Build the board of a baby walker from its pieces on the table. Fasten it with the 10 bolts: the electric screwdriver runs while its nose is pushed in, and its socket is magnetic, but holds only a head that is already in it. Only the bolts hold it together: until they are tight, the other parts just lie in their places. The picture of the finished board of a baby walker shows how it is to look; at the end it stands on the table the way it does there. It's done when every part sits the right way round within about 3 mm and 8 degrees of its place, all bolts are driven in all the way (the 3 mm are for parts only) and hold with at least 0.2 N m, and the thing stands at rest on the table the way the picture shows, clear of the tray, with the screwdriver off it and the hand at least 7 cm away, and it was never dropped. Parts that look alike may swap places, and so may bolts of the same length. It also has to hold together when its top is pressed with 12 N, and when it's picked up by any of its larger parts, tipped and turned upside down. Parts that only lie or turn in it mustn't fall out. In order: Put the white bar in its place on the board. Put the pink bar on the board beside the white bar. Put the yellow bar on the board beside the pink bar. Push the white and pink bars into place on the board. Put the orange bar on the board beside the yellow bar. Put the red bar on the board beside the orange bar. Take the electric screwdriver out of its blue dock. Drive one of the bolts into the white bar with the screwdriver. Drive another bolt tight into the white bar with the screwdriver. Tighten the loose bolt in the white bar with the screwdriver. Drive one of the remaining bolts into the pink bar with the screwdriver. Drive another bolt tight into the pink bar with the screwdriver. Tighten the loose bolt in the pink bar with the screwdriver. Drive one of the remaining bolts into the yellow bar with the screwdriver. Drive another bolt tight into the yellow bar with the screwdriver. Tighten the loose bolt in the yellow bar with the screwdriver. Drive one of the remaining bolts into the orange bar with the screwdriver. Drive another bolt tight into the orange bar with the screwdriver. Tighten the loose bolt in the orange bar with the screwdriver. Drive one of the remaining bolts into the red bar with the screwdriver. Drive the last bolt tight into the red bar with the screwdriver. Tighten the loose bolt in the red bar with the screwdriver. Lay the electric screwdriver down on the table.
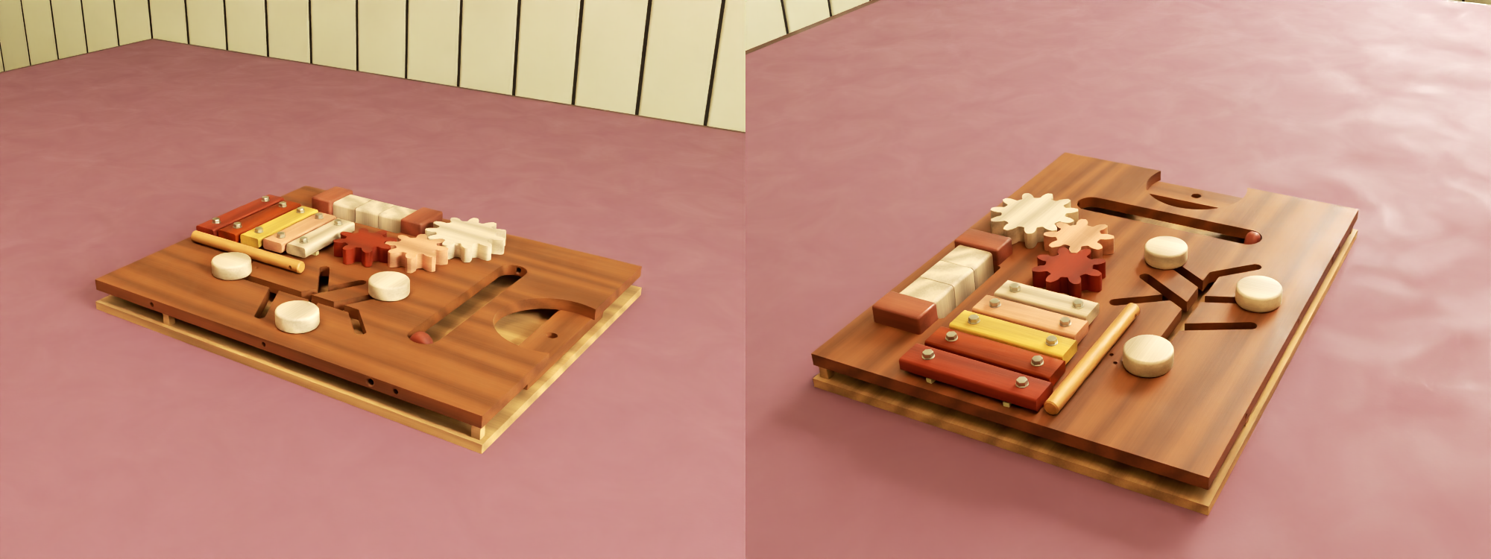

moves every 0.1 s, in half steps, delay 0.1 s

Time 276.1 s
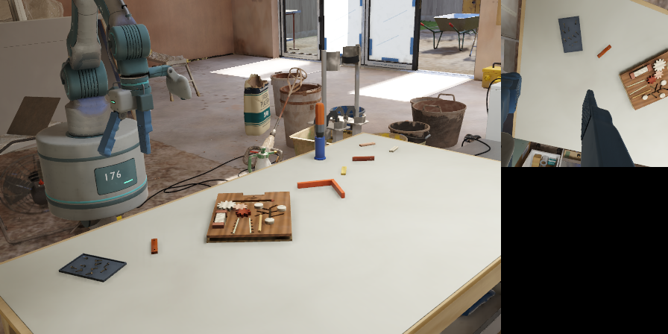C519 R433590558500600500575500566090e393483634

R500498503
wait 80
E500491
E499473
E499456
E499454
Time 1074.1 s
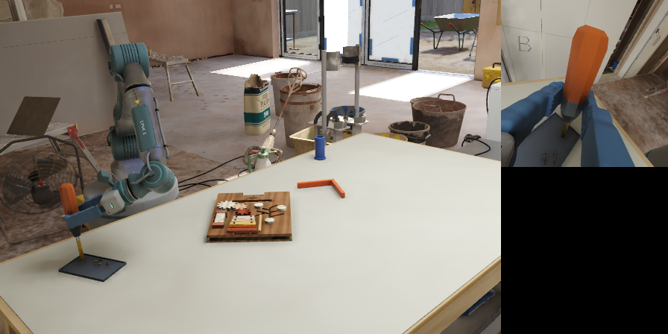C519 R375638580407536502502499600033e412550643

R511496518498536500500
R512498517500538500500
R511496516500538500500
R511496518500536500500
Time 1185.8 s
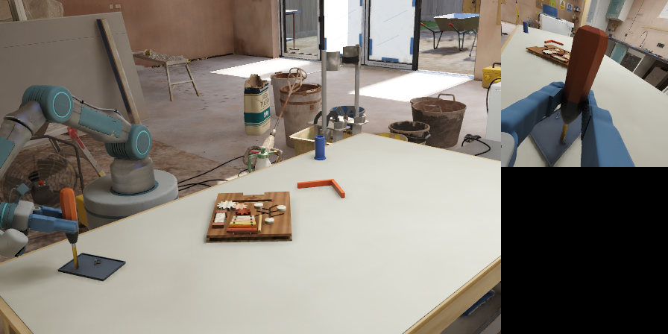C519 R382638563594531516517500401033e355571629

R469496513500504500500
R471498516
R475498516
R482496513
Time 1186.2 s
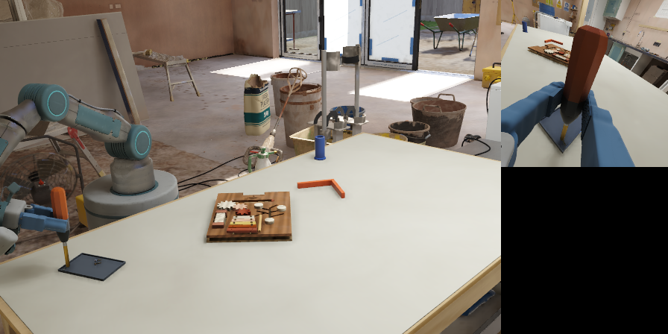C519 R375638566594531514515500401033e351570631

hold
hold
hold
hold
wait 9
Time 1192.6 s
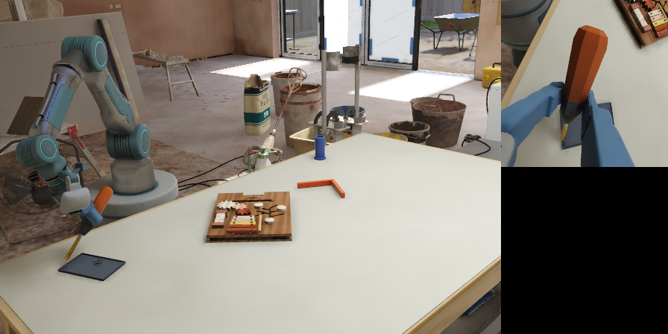C519 R389647589535590526571492430033e379541652

R501522527487482524500
R499522520489484521500
R499518514491488515500
R500510510496494508500
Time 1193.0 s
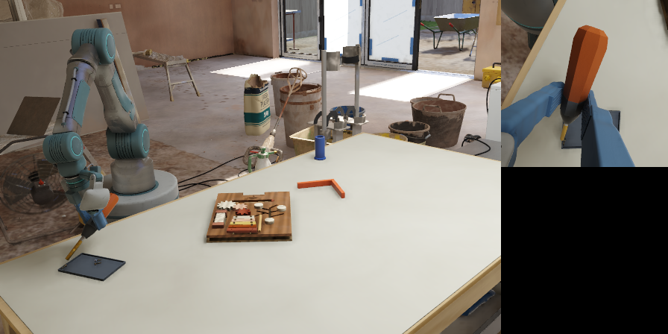C519 R390653593517596520580498440033e384537658

hold
hold
hold
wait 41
R502496499
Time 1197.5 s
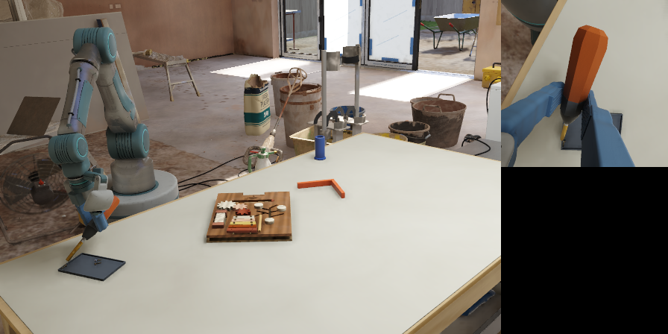C519 R390654594515597520581500441033e385536658

R503498498500498500500
R505500496
R505500497500498500500
R502500496
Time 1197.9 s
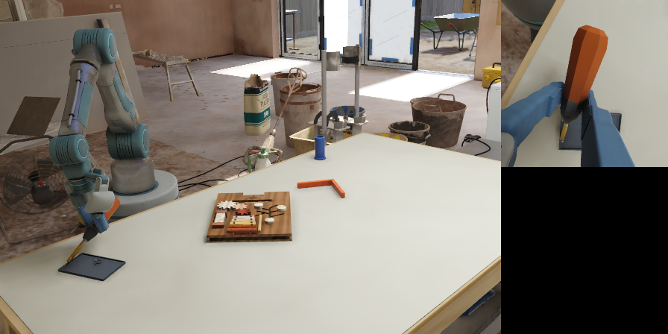C519 R391655593514597520582500443033e386537657

R499502498
R494504499498500501500
R493502500497500502500
R496502501495500503500
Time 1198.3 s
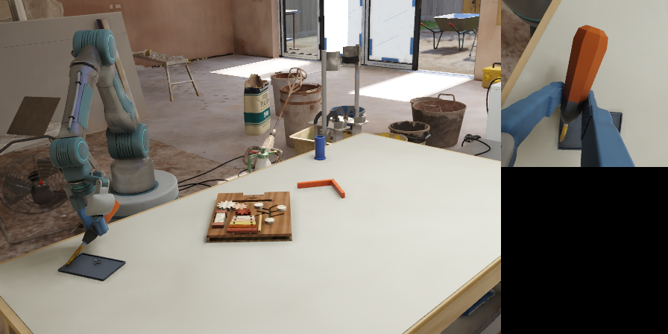C519 R390657592514597518582499443033e386537657

R496504501495500503500
R497506500495500506500
R497508500495500506500
R499514503488500508500
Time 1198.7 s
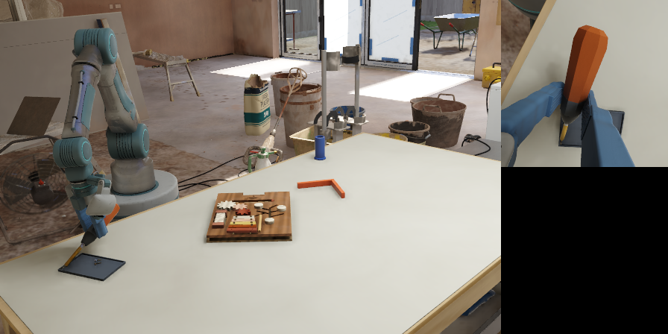C519 R389659591509599513583500443033e386537658

R502522506482502512500
R503524508480502514500
R501524504482502512500
R499514503488502508500
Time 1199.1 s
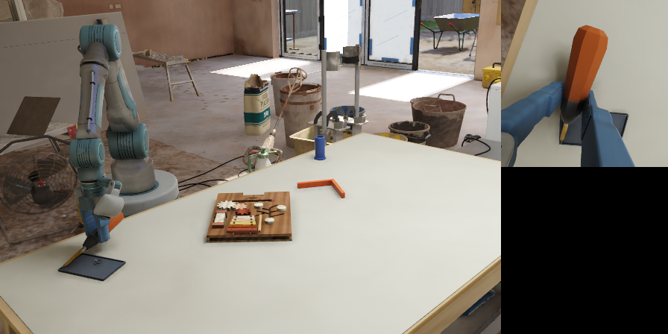C519 R390664592499600498583499444033e389534662

R498504501
hold
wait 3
R498500501
R497500499
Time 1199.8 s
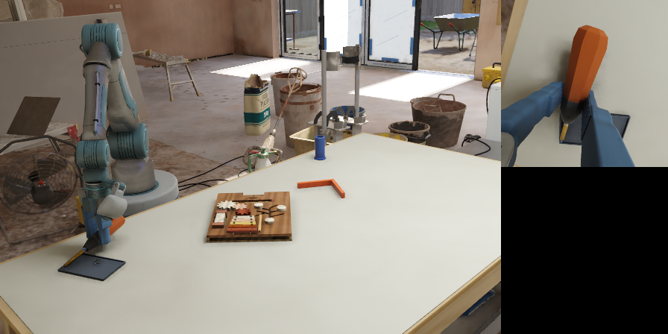C519 R390665592498600496582499443033e390534663

R497500500
R496500498
R498500497
hold
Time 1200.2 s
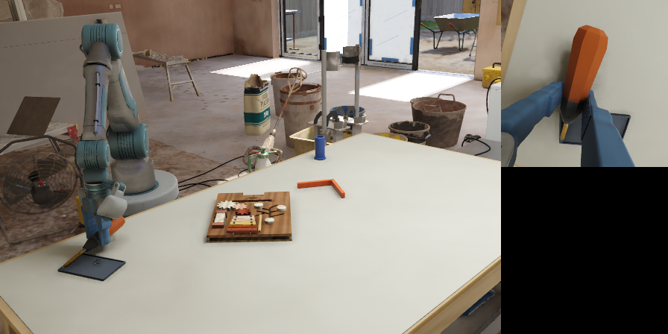C519 R390665592498600496582499443033e390534662

R497500500503500498500
hold
R497500500
R498500501
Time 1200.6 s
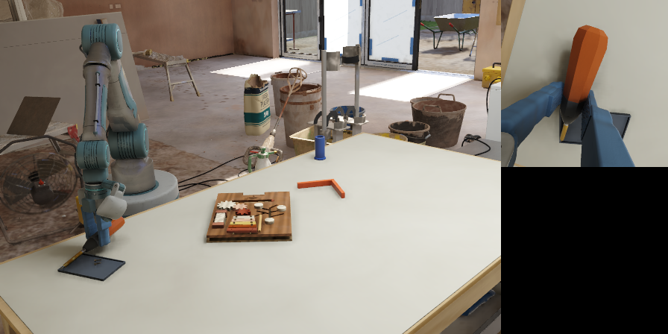C519 R390665591497600495582500443033e390534662

R498498501
R498496504
R498496504
R499498506
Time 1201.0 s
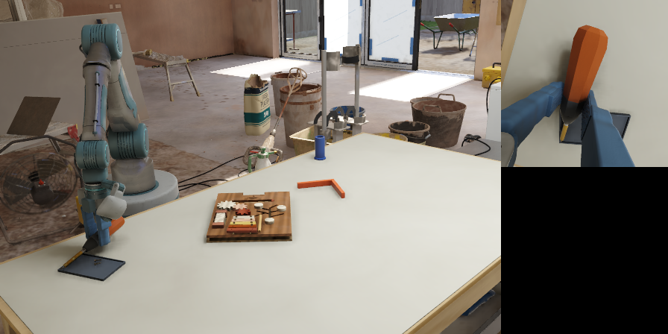C519 R390665591498600496582499443033e390534662

R498498504
hold
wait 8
R499494503
R502486503506502498500
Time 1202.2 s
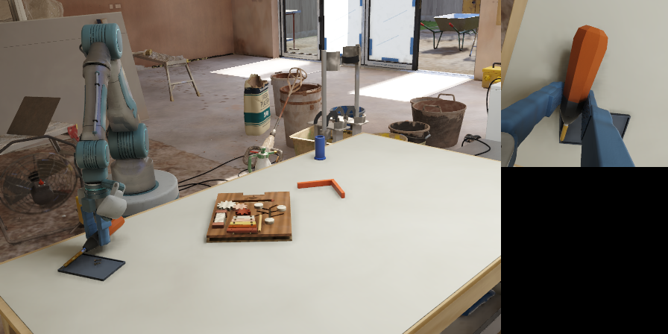C519 R390665592498600496583499444033e390534662

R504474502508502497500
R504462502510500493500
R503456501511500492500
R502458499513500491500
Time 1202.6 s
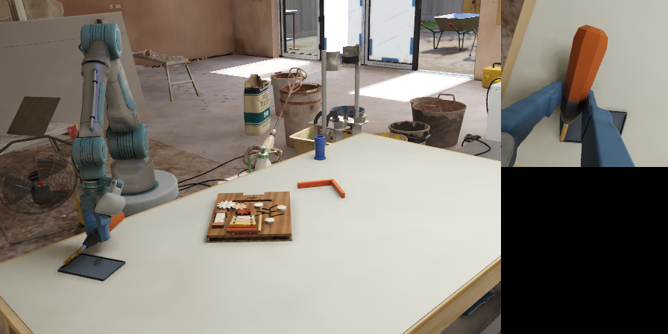C519 R390660592502600502582500443033e389534663

R502464499511500492500
R500478500
R499490503
hold
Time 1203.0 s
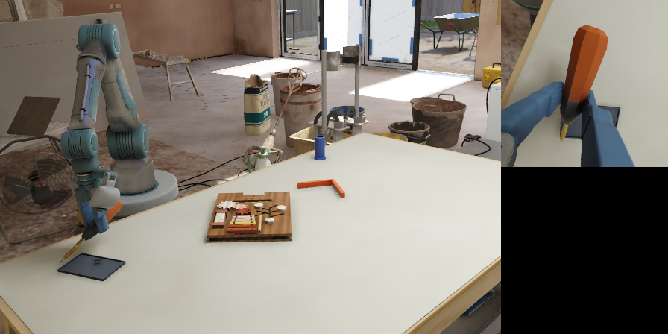C519 R391655591506599509582500443033e388534662

hold
hold
hold
hold
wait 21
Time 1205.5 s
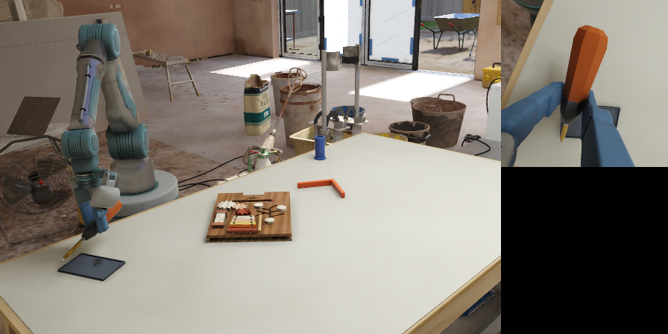C519 R390655591506599508582500443033e388534663

hold
hold
hold
hold
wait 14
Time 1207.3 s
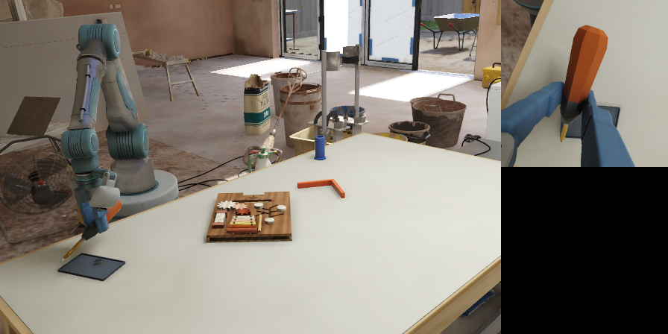C519 R390655591506599508582500443033e388534663

hold
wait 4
R502478503503500498500
R507454503507500495500
R526434506511500492500
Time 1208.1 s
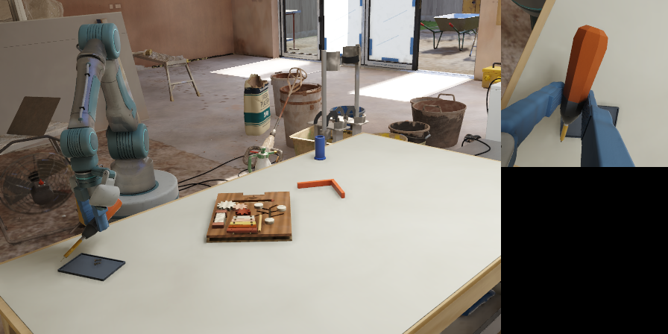C519 R391651591508599511582500443033e388533664

R551428513518500487500
R573434520523500484500
R587444522525500483500
R594456522525500483500
